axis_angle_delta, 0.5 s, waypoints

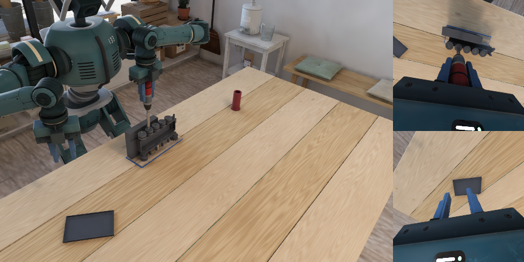R 398 -328 229, 0 0 -100, 50 86 0, 36. L 369 12 276, -3 0 -100, -5 100 0, 31. Base. Camera 1121 -616 850, -51 62 -60, 75 66 4

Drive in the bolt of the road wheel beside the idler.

right position: 0.0 0.0 0.0
left position: 0.0 0.1 -1.0; gripper: 0.0
base: 0.0 0.0 0.0
